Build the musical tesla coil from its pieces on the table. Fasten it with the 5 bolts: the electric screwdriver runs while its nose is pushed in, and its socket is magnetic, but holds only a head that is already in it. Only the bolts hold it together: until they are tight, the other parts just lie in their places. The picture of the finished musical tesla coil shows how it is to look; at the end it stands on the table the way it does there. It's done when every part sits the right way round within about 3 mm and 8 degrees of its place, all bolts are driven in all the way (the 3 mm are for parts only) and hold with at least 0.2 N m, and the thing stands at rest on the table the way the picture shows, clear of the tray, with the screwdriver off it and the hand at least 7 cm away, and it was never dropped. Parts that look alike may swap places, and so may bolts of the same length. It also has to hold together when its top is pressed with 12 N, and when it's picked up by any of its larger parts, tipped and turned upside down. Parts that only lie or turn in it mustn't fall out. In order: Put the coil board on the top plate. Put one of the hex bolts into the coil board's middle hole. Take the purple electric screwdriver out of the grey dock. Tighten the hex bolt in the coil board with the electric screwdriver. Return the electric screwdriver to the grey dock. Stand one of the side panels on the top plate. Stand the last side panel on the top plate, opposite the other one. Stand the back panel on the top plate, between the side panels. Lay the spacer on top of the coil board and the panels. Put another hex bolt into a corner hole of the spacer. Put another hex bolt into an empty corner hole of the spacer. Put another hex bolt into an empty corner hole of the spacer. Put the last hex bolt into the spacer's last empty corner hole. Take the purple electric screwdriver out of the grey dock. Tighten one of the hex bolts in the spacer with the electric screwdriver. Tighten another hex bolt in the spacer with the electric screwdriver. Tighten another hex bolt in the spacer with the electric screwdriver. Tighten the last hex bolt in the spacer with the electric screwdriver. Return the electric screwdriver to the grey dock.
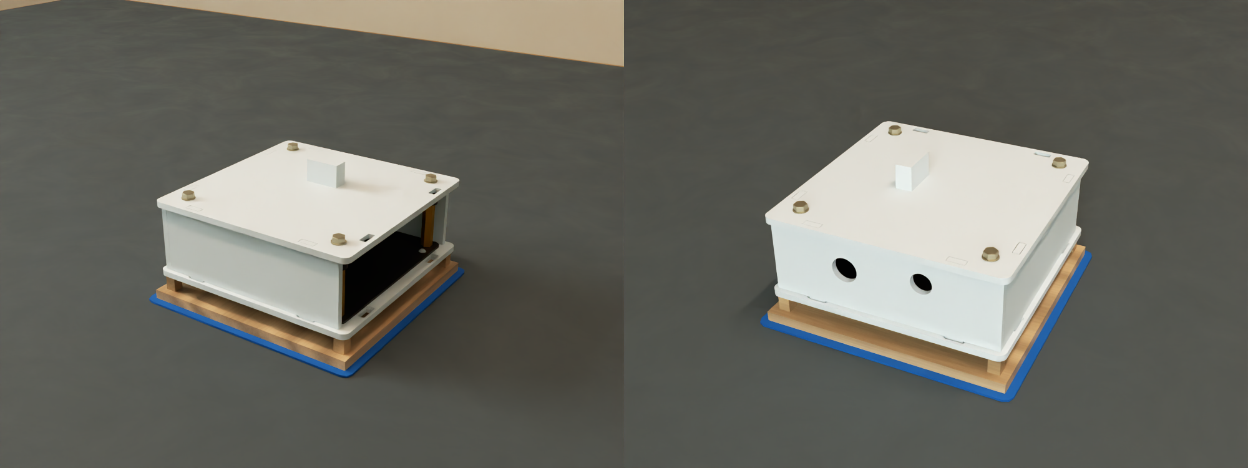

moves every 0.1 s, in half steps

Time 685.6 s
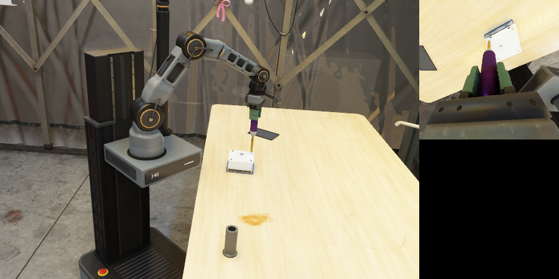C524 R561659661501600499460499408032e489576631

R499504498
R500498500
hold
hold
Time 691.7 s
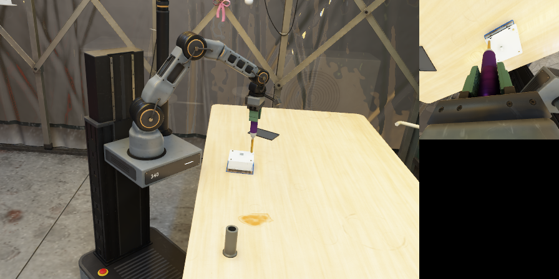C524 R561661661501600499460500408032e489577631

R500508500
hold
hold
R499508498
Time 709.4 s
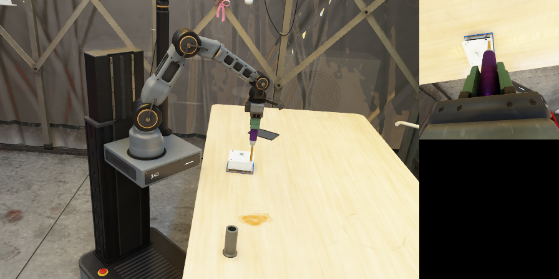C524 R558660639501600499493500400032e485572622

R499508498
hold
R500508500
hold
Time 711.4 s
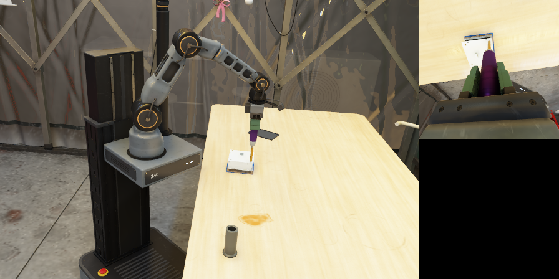C524 R558661639501600500493500400032e485572622

hold
hold
hold
R500510500
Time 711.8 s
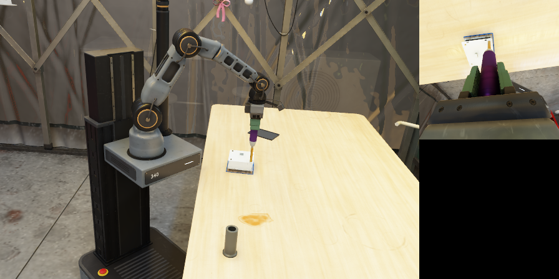C524 R558661639501600500494500400032e485572622

hold
R500508500
hold
hold
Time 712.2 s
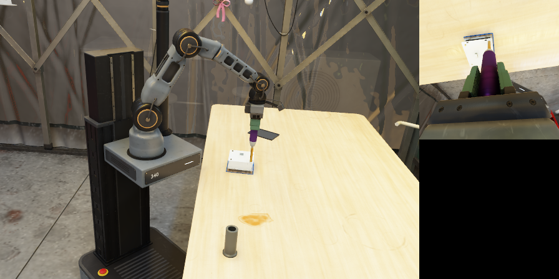C524 R558661639501600499493500400032e485572622

hold
R499510498
hold
hold
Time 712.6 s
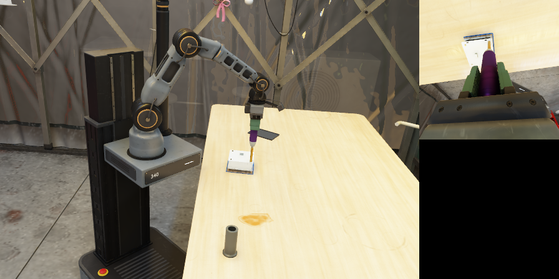C524 R558662639501600500493500400032e485572622

hold
R500508500
hold
R501508494502500499500
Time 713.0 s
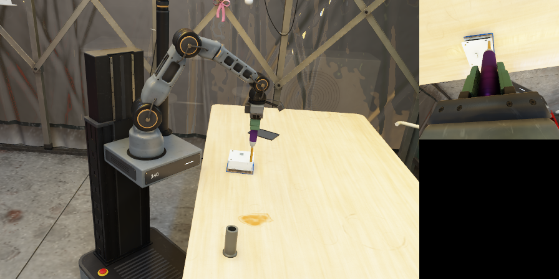C524 R558661639501600500493500400032e485572622

R500504486509500499500
R500504474515500497500
R499506465521500498500
R498510461525500498500
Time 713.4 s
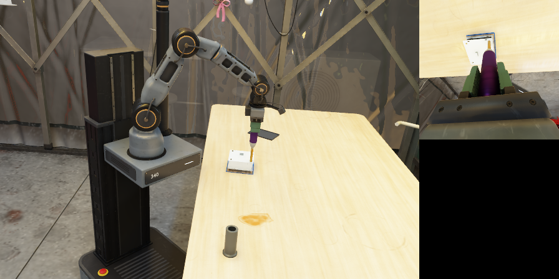C524 R558661633501599515494515401032e484571618

R498514456527500497500
R499514458525502498500
R498514461522502497500
R498514468519500497500
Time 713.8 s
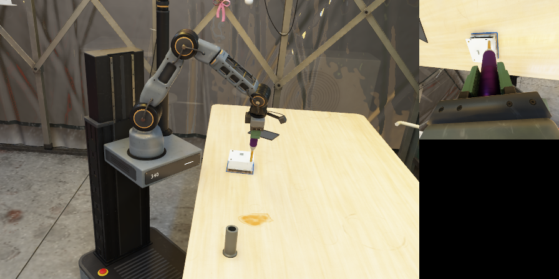C524 R558663624503593535494536407032e485571612

R500512474512500497500
R500508486506502498500
R501500494
R502494499
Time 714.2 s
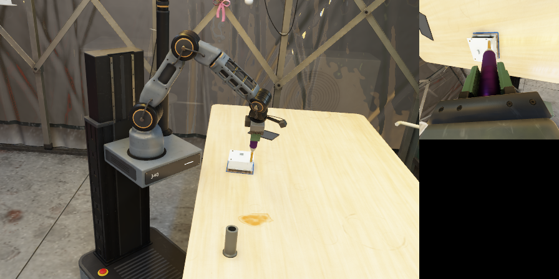C524 R557664622503591541494541409032e485572609

R502488499
R500484500
R500486500
R500492500
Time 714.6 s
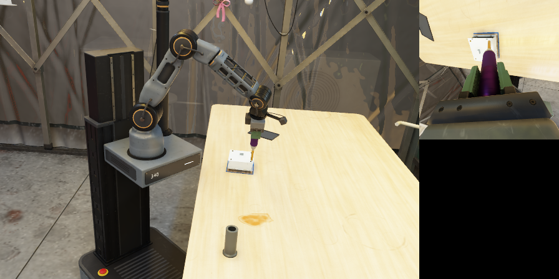C524 R558661622504592540494540408032e484571609

R500496500
hold
hold
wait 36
R499496491
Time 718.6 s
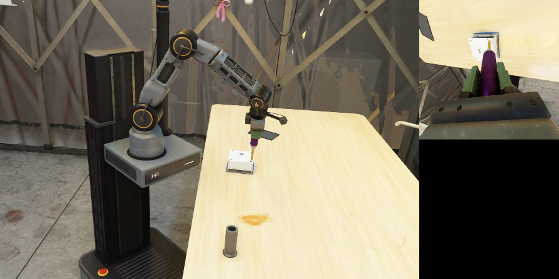C524 R558661622504592540494540408032e484571609

R492492467497504502500
R487488439495506503500
R479488421493508504500
R475488411492510505500
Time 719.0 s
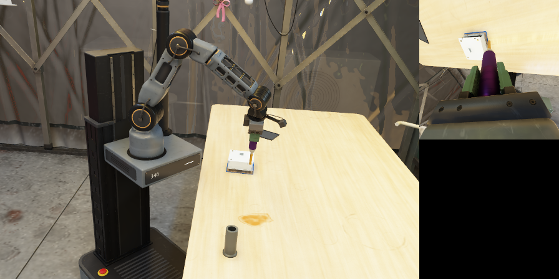C524 R554659608503593535488536407032e482570606

R474486405492512505500
R473484400491514504500
R476486398489512505500
R476486398489512505500
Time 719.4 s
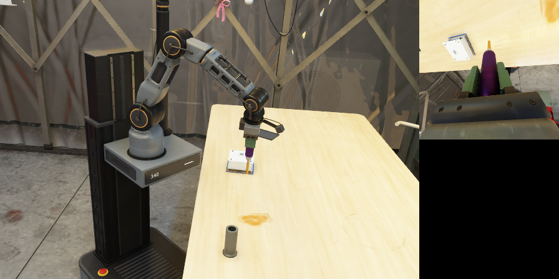C524 R549657586503596528478528406032e478569601

R478486397491512504500
R479484394491512504500
R479484394489512505500
R480484396489514505500
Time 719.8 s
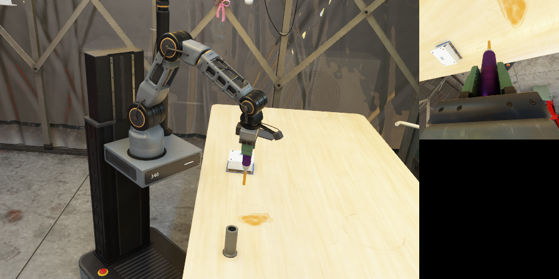C524 R544653564502598521469520407032e477570595

R480486396489514502500
R478488397489512502500
R476486398489512502500
R476484398489512502500
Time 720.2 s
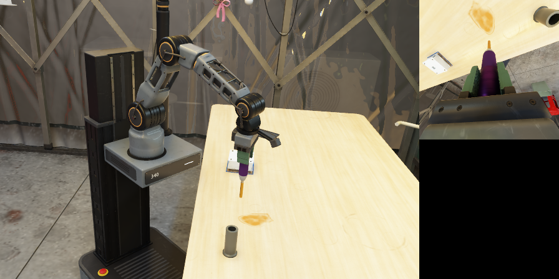C524 R539651541502599513460513409032e478573588

R475486397489514502500
R477486396489514502500
R480484396489512502500
R480484401489512502500
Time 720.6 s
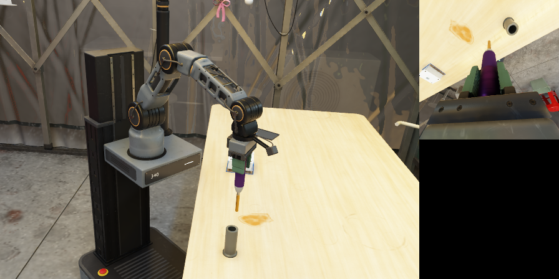C524 R534648519501600506451506413032e479577579

R482486414491512501500
R483488427491510501500
R485490445493506500500
R492492462496504501500
